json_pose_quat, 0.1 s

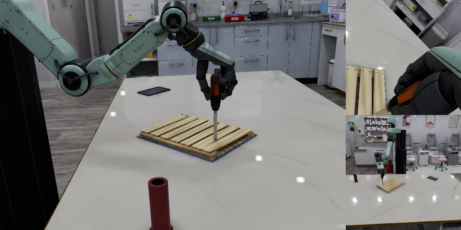R 498 523 174, 0 -1 -100, 27 96 -1, 19, tips 19 36 148, 31 72 149, 8 77 149, -14 51 67. Base. Camera 1287 -96 445, -82 48 -32, 52 85 -5
{"arm": {"position": [0.498, 0.523, 0.174], "rotation": [0.000, -0.136, -0.991, 0.005], "gripper": 0.019, "thumb": [0.019, 0.036, 0.148], "index": [0.031, 0.072, 0.149], "middle": [0.008, 0.077, 0.149], "ring": [-0.014, 0.051, 0.067]}, "base": [0.000, 0.000, 0.000]}

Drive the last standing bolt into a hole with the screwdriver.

{"arm": {"position": [0.497, 0.523, 0.171], "gripper": 0.004, "thumb": [0.021, 0.074, 0.132], "index": [0.028, 0.056, 0.143], "middle": [0.007, 0.055, 0.139]}}
